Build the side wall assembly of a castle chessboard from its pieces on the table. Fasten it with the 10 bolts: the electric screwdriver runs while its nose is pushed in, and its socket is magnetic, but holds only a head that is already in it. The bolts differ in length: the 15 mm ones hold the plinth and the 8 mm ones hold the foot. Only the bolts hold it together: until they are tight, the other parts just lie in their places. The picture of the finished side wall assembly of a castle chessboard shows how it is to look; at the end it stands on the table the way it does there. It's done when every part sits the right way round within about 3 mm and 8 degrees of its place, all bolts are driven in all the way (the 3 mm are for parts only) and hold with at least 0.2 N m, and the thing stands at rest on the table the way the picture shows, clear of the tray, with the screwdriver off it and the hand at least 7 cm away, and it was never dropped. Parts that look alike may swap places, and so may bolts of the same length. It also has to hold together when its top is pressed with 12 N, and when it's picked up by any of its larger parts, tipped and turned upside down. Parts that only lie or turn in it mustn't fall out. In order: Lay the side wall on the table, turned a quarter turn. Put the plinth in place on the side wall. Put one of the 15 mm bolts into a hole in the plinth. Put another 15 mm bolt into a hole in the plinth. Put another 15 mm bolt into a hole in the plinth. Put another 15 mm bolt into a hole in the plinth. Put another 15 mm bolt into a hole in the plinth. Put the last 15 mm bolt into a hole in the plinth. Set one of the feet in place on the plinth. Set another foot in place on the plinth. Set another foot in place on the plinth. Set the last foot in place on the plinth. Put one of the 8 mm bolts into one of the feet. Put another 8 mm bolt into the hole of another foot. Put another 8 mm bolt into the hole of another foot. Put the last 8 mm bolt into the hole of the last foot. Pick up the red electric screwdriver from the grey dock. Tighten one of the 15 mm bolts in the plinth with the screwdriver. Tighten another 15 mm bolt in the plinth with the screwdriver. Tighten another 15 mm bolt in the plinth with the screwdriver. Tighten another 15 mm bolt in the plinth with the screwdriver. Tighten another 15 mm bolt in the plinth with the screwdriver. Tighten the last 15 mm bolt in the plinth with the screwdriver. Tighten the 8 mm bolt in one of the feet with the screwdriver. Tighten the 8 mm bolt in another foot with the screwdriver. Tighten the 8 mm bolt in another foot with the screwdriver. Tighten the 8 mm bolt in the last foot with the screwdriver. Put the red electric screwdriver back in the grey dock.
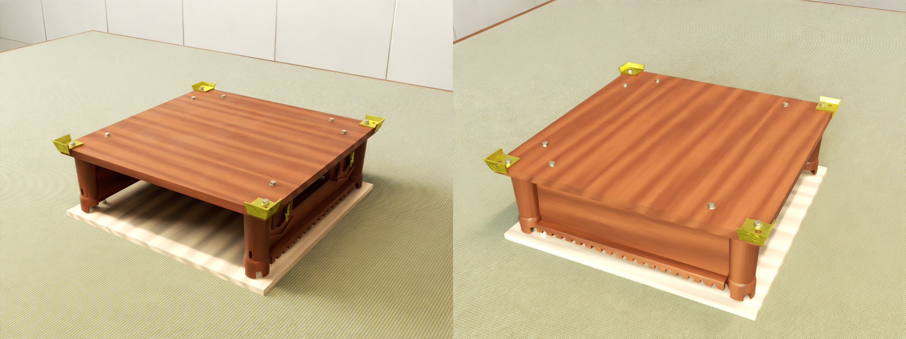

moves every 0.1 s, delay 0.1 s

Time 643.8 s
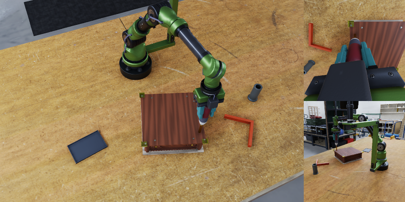C554 R550714391503599489403500476033e506654463

R500504500
hold
hold
R500504500
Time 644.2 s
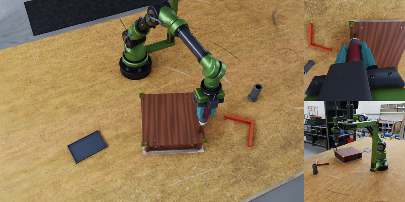C554 R550714391503599489403500476033e506654463

hold
R500505500
hold
hold
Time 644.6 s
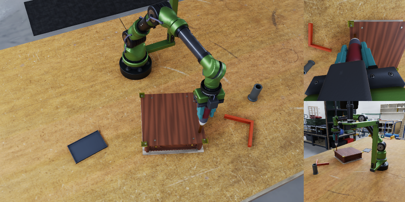C554 R550714391503599489403500476033e506654463

hold
hold
hold
hold
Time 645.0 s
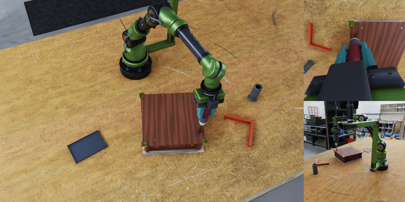C554 R550715391503599489403500476033e506654463

hold
hold
hold
hold
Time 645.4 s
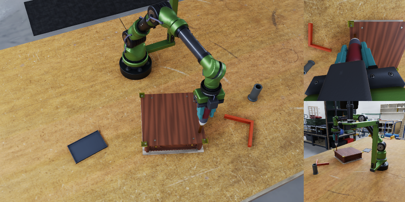C554 R550715391503599489403500476033e506654463

hold
hold
hold
hold
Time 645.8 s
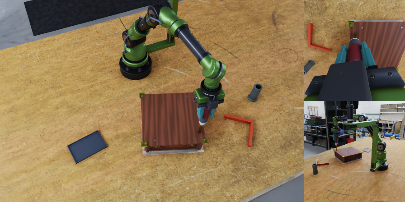C554 R550715391503599489403500476033e506654463

hold
hold
hold
hold
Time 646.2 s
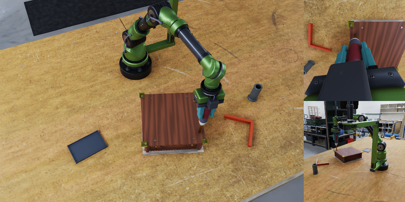C554 R550715391503599489403500476033e506654463

hold
hold
hold
hold
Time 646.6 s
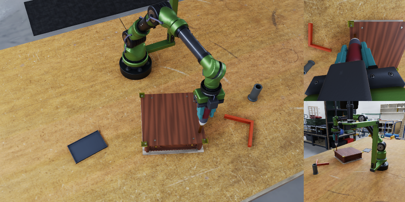C554 R550715391503599489403500476033e506654463

hold
R500502500
R499501499501500499500
R496501497502500496500
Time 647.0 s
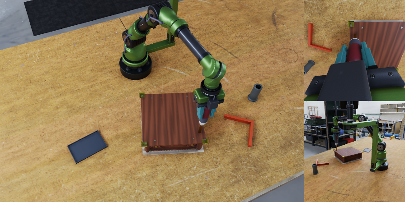C554 R550714391503599489403500476033e506654463

R493501495503500493500
R490501493504500490500
R487502492505500487500
R485503492505500486500
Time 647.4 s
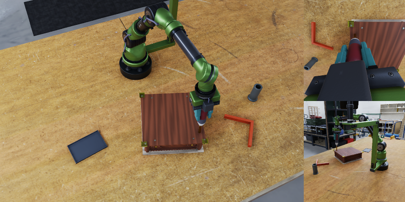C554 R547714389512599494403510476033e503654460

R485504493505500486500
R485505493505501486500
R487503493505501488500
R491499495504500491500
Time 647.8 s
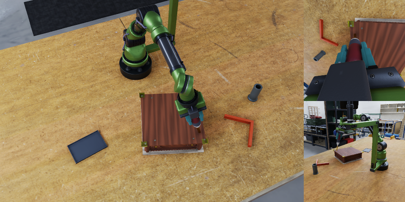C554 R540715386532595503408532478033e494654457

R496493497
R501487498
R507484497498500504500
R516483495495501510500
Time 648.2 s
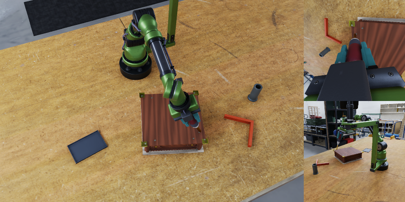C554 R538713384539592507411540480033e492655454

R525483493492501515500
R530484490491500518500
R529488490491500518500
R524493491492501514500
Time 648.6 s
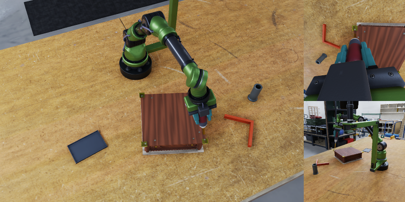C554 R547706381519598497404518477033e503659453

R517498493495500510500
R509504495498500505500
R504506497499500502500
R501505498
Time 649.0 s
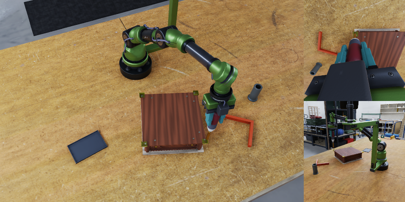C554 R555706379503599489403500477033e514670449

R501503499
R500500500501500500500
R500499500
hold
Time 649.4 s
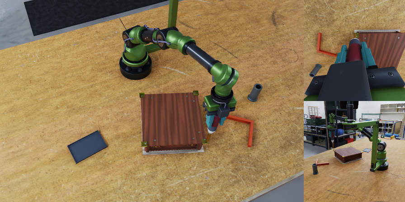C554 R556708378502599489403500477033e514671448

hold
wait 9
R499501502
R499502504
R499503506
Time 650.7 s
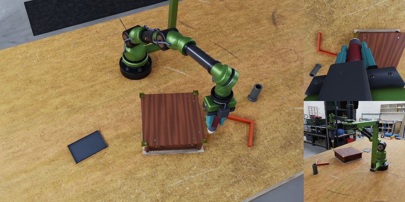C554 R555708378502599489403500477033e514671448

R498504507
R498505506
R499504504
R500503502
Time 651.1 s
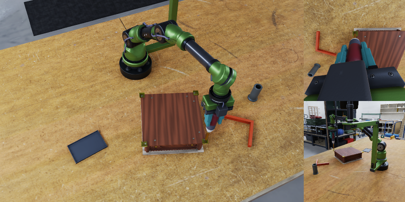C554 R555710381502599489403500477033e512666452

R500503501
R500503500
R499502500
R499502501
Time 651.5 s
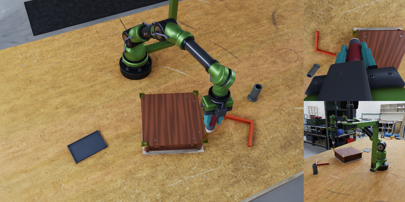C554 R555712381502599489403500477033e512665453

hold
R500502501
hold
hold
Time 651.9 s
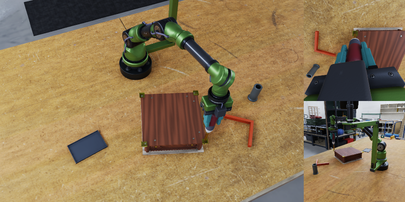C554 R555712381502599489403500477033e512664453

hold
hold
hold
hold
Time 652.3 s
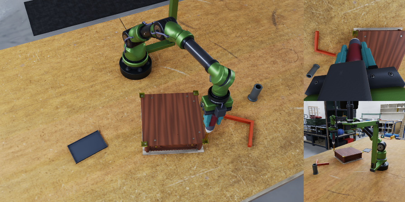C554 R555712381502599489403500477033e512664453

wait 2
R499503501
R499504502
hold
R499504501
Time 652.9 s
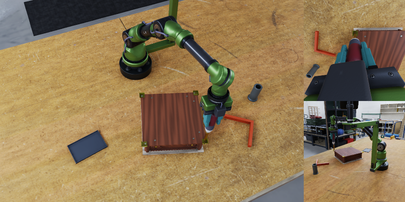C554 R554712382503599488403500477033e511663454

hold
R499505500
hold
hold
R500505501
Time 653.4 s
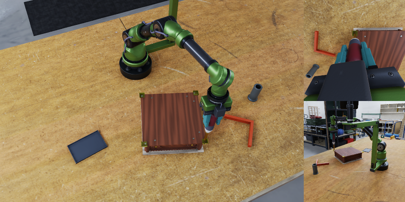C554 R554713382503599488403500477033e511663454

hold
hold
hold
R500504500
hold
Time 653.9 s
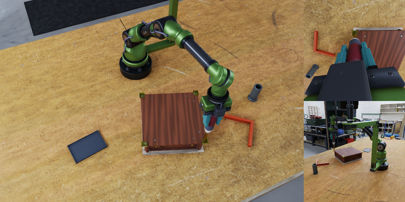C554 R554713382502599488403500477033e511663454

hold
R500504500
hold
hold
